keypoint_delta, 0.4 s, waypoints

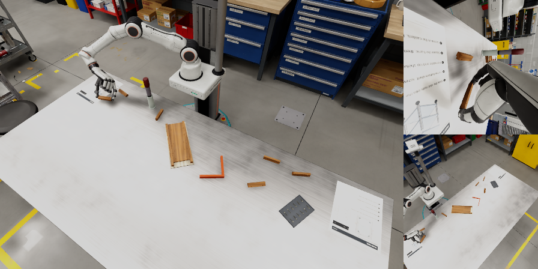R -674 1046 1180, -14 74 -66, 99 8 -12, 59, tips 22 11 177, 21 118 178, 9 64 89, -14 61 79, -31 59 72. Base. Camera 1847, 0 78 63, 100 0 0

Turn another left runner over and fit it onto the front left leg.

R499484476518527532487536556t501516499i501484499m500500501r500500500l501500501 B500500500
